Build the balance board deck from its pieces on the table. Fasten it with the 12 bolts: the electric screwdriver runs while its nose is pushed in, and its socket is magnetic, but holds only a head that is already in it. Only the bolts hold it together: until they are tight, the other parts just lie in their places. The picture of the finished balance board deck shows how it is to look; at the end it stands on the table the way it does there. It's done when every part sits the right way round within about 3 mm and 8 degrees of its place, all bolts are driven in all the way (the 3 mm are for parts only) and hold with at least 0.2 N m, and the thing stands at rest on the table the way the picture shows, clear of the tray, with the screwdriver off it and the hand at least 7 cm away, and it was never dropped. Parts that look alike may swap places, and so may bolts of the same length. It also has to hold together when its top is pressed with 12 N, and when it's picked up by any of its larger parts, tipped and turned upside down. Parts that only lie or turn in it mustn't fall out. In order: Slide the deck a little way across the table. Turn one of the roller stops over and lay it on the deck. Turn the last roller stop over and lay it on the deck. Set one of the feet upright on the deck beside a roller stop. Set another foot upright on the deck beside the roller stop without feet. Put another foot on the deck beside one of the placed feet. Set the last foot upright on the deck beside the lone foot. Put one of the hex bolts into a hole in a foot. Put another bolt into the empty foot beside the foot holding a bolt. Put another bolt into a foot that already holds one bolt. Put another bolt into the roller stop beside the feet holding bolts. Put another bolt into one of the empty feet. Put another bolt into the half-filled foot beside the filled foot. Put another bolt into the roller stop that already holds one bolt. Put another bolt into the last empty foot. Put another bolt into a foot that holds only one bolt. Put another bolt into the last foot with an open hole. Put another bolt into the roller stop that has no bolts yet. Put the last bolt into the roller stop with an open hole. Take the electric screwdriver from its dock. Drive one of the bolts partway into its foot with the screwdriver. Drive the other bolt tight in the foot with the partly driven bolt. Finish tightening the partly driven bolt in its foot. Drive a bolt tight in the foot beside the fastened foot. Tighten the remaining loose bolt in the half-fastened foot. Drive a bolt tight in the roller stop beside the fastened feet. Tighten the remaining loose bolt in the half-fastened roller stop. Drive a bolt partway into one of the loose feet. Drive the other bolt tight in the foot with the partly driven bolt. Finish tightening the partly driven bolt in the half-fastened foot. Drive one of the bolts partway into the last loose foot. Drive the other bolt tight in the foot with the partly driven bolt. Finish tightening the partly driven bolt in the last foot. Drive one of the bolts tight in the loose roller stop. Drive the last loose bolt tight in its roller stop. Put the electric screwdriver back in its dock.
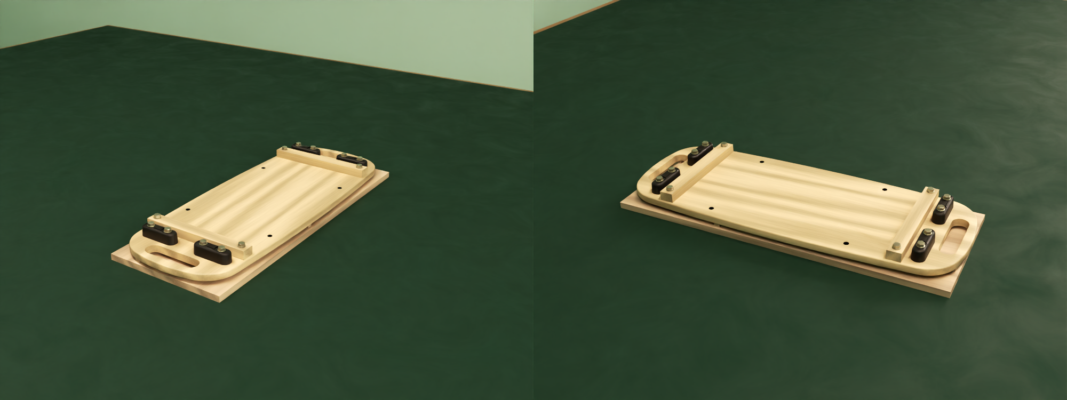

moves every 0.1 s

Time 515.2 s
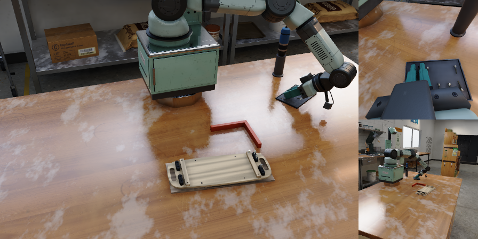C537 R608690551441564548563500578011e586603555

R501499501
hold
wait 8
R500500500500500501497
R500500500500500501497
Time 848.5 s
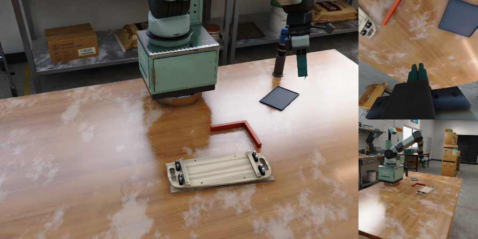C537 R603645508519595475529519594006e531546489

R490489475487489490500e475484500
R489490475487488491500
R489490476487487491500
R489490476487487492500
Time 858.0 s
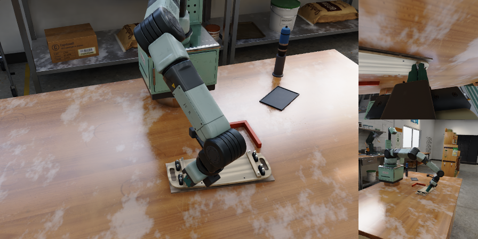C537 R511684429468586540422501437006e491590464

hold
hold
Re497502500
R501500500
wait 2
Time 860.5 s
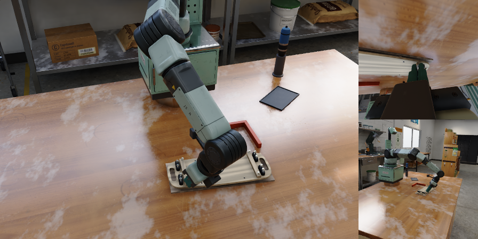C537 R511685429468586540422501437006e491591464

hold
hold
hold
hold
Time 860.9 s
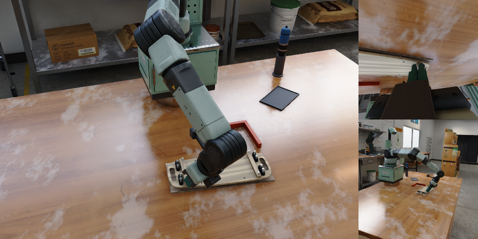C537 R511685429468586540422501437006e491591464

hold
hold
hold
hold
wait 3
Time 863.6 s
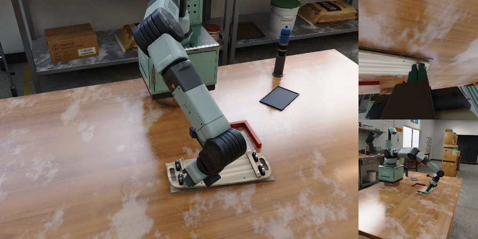C537 R511684429468586540422501437006e490590464

R500503500
hold
R500502500
hold
hold
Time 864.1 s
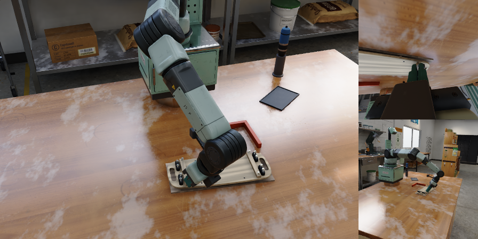C537 R511685429468586540422501437006e491591464

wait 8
R500501500
hold
R500502500
hold
hold
hold
hold
hold
hold
hold
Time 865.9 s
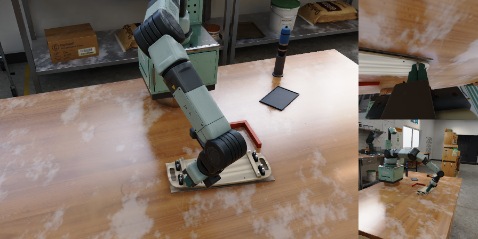C537 R511685429468586540422501437006e491591464

Re543474504
R500500500
R500497498498501500504
R499496498
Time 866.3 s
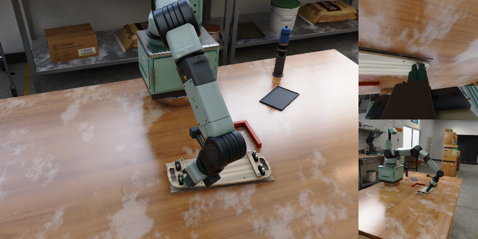C537 R511685429468586540422500437006e502584465

R500498500
hold
hold
hold
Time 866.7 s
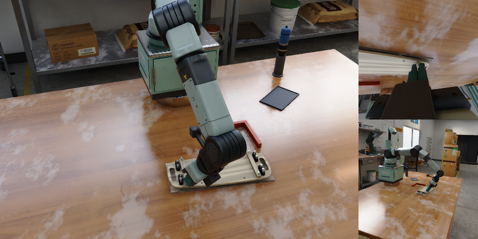C537 R511684429468586540422500437006e501583465

hold
hold
hold
hold
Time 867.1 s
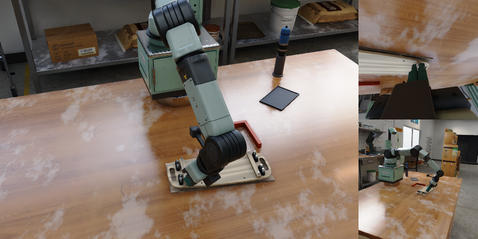C537 R511684429468586540422500437006e502583465

R500500500
hold
hold
hold
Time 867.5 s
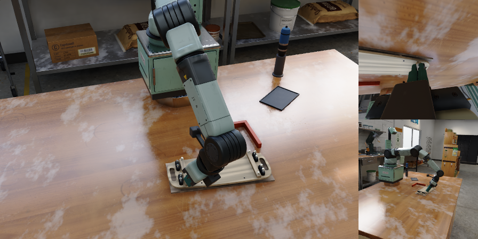C537 R511684429468586540422500437006e502583465

hold
hold
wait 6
R500500499
hold
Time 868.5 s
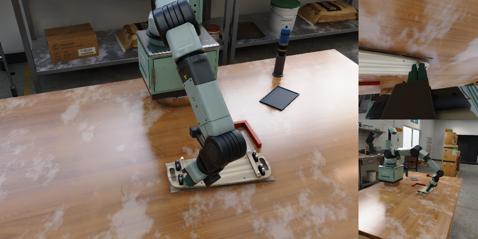C537 R511684429468586540422500437006e502584465

hold
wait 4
R500501500
R500502500
R500503500
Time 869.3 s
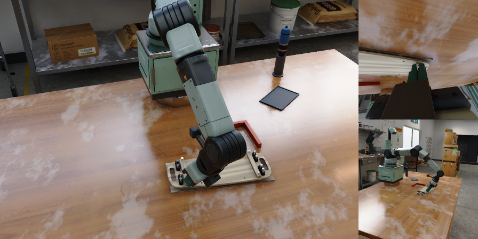C537 R511685429468586540422500437006e502584465

hold
R500502500
R500502500
R500502500
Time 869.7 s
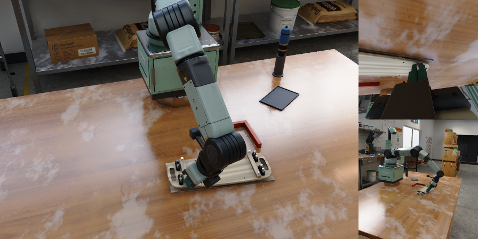C537 R511685429468586540422500437006e502585465

R500502500
hold
hold
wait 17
R500501500
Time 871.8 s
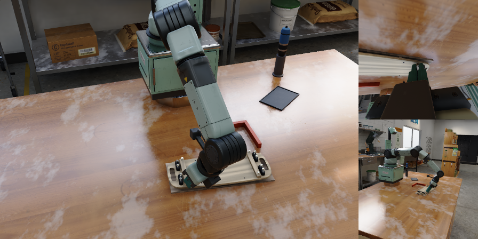C537 R511685429468586540422500437006e502585465

R500499500
R500498500
hold
hold
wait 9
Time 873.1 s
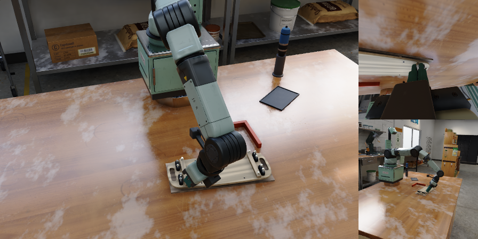C537 R511685429468586540422500437006e502584465

hold
hold
R501499500
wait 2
R500499500
hold
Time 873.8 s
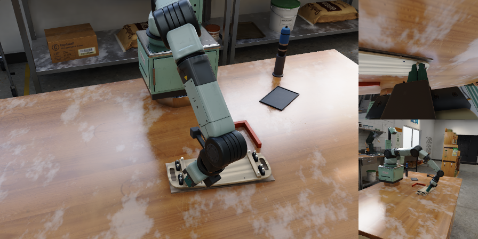C537 R511684429468586540422500437006e502584465

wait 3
R499500501
R498500501
hold
hold
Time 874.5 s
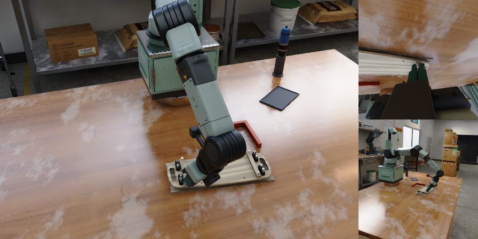C537 R511684429468586540422500437006e501584465

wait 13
R500499499
hold
hold
hold
hold
hold
hold
hold
R500501500
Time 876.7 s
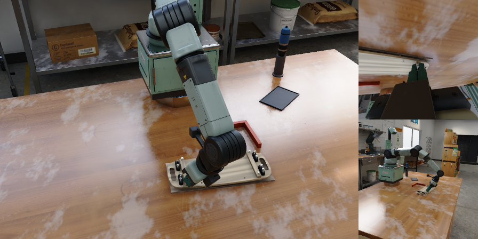C537 R510684429468586540422500437006e502584465

R500502500
R500503500
hold
R500502500
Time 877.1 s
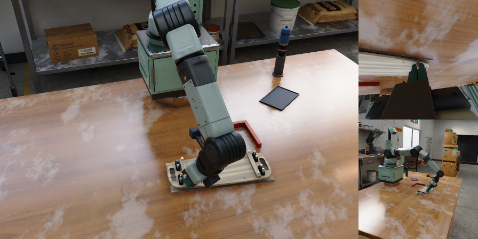C537 R510685429468586540422500437006e502584465

hold
R500502500
R500502500
R500503500
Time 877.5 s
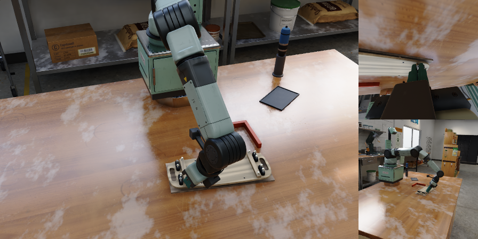C537 R510685429468586540422500437006e502585465

hold
R500502500
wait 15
R500501500
R500499500
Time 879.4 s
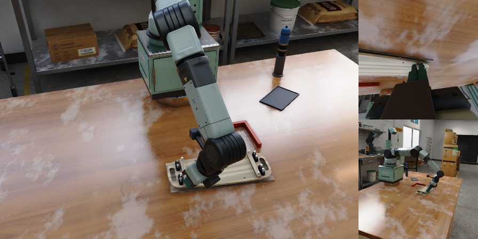C537 R511685429468586540422500437006e502585465

R500498500
hold
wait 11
R500499500
R500498500
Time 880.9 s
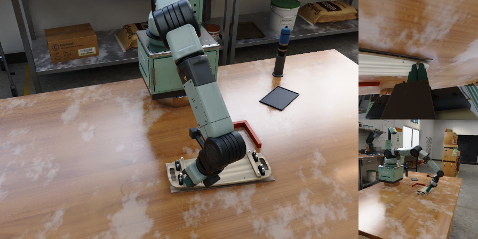C537 R511685429468586540422500437006e502584465

R500498501
hold
hold
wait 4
R500501500
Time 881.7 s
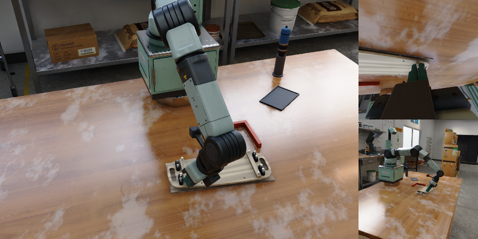C537 R510684429468586540422500437006e502584465

hold
R500502500
R500502500
R500503500
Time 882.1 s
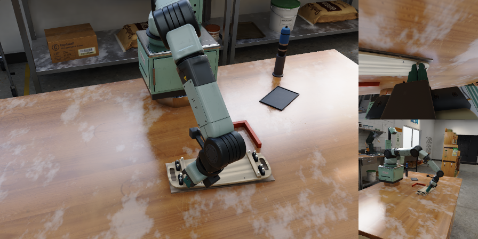C537 R510685429468586540422500437006e502584465

hold
R500502499
hold
hold
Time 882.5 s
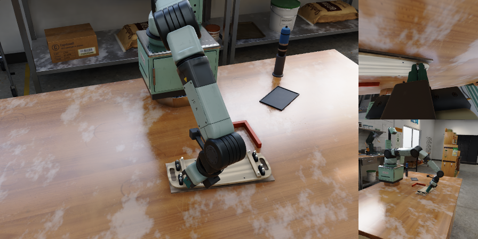C537 R510685429468586540422500437006e502585465

R501502500
hold
hold
hold
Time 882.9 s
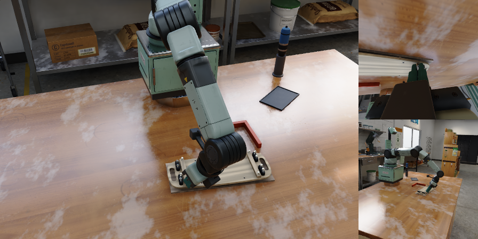C537 R511686429468586540422500437006e502585465

R500501500
hold
hold
R500502500
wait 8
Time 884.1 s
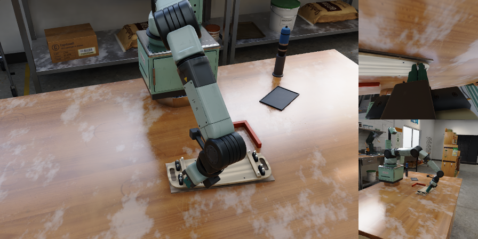C537 R511686429468586540422500437006e502585465

hold
Re525493504
hold
hold
hold
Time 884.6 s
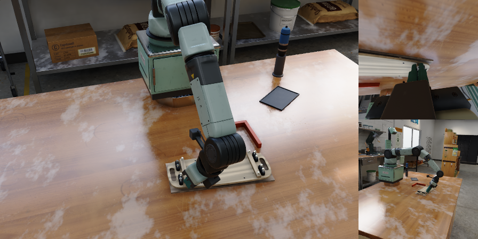C537 R511686429468586540422500437006e508583466

hold
hold
hold
hold
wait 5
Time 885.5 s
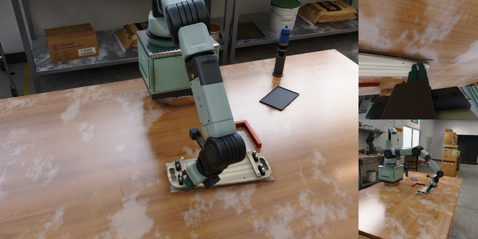C537 R511686429468586540422500437006e508583466

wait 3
R500500500
R500498500
R501495500
R504491502499499499500
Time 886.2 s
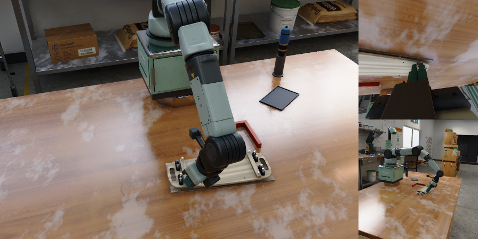C537 R511685429468586540422500437006e508582466

R509487506499498497500
R517484512498498494500
R525482517497497491500
R533484522496496489500
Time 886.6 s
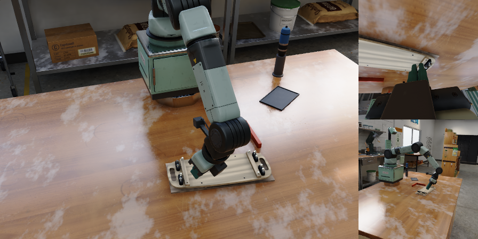C537 R517679434474589536424504435006e508572468

R539486525496496487500
R543489529496497486500
R545490531495497484500
R544491532495498484500
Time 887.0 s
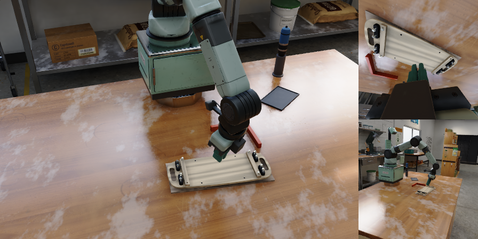C537 R534674445490595529430513430006e508558474

R543491531495499484500
R542493533495500484500
R541496535495501484500
R540498538494502484500
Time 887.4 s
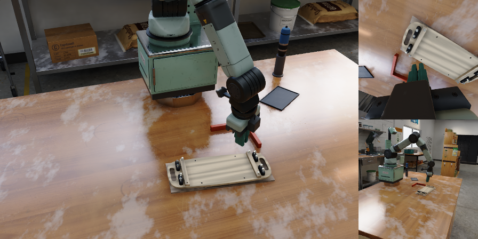C537 R550671457508597522434522428006e507550478

R539498538494503485500
R536498540493504486500
R534499542491505487500
R530500542490506488500
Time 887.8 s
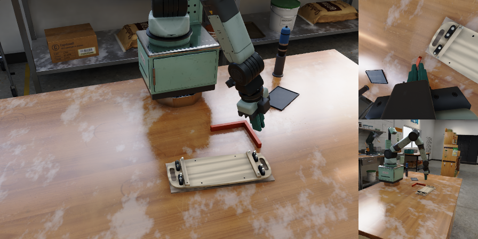C537 R567671475531595509435528429006e510544483

R527502541489506490500
R527503540488505491500
R528504542487505492500
R526505541487504493500
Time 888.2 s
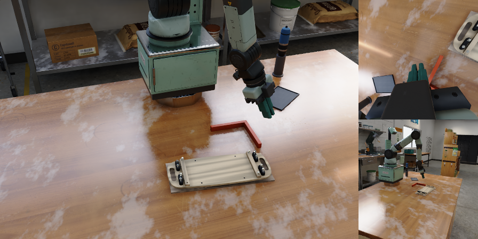C537 R577672490542590494434526430006e529541492

R524507543486504494500
R522509543485503495500
R521510546485502495500
R521511547485501495500
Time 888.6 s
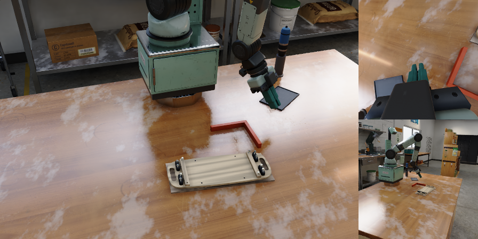C537 R588675510549582472432516428006e555548508

R519511545486500495500
R519512544486499495500
R517513541487499496500
R514515535488499496500
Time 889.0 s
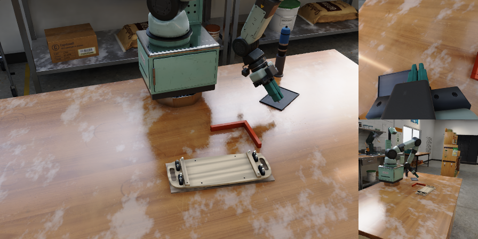C537 R595680527554572457433506426006e574561528

R510517529491499497500
R507516520494499498500
R505513513496499498500
R503509506
